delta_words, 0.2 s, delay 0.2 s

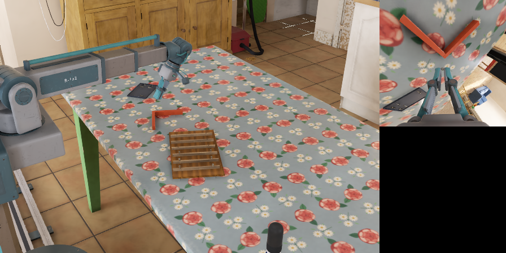R -150 832 1728, -45 87 -17, -49 -41 -77, 6. Base. Camera 914, -1 50 87, 100 2 0

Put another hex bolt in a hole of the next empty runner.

R right 57 up 3 near 82 tipnear 13 cw 10 tipright 12 close 1
